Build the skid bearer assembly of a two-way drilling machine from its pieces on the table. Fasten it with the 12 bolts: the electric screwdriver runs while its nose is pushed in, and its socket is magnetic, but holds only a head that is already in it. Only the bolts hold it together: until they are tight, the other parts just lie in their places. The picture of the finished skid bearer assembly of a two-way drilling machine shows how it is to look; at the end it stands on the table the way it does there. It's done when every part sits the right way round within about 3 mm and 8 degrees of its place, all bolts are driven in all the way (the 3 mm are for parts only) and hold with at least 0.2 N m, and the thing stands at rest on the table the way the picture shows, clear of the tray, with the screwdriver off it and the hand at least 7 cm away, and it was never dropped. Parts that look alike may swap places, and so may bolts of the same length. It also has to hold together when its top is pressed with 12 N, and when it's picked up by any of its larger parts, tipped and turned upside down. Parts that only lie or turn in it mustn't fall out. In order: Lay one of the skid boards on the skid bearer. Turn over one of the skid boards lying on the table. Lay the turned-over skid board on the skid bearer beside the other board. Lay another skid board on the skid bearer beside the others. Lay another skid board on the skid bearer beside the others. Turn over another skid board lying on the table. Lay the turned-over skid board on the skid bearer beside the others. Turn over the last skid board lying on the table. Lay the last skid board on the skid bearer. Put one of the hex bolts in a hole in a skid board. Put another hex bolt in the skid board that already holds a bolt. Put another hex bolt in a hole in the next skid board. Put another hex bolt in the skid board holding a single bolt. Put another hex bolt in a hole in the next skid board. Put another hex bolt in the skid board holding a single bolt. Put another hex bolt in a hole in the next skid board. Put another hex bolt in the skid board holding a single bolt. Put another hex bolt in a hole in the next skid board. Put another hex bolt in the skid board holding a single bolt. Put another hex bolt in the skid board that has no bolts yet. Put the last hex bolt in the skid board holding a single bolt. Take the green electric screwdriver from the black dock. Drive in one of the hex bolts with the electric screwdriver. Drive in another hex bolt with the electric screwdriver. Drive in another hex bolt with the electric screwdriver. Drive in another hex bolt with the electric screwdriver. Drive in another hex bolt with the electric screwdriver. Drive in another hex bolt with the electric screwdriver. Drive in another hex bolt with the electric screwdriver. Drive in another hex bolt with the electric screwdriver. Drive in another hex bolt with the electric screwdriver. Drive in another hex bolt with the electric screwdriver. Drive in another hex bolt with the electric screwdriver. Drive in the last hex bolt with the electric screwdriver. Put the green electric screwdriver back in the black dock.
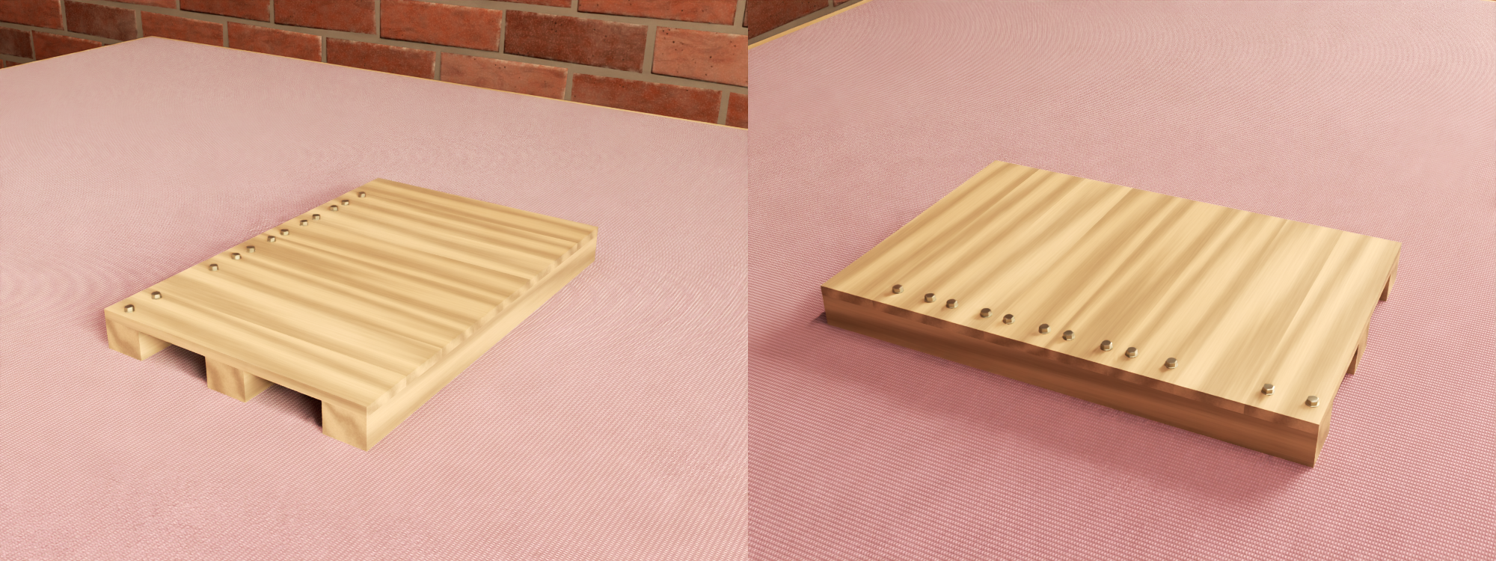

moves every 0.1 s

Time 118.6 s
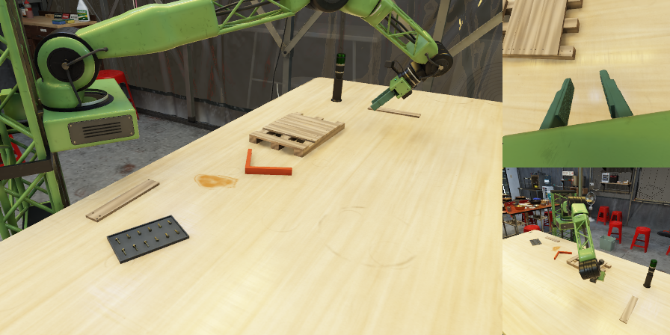C527 R610608578435573523534500594046e550509536

B560538480
B560539480
B559540481
B558541481
B556541481
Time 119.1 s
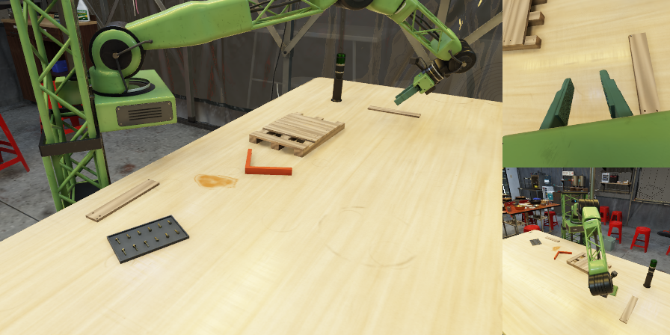C527 R637608594437573528541500591046e574509556

B553539482
B550537483
B546536484
B541534485
B535530487
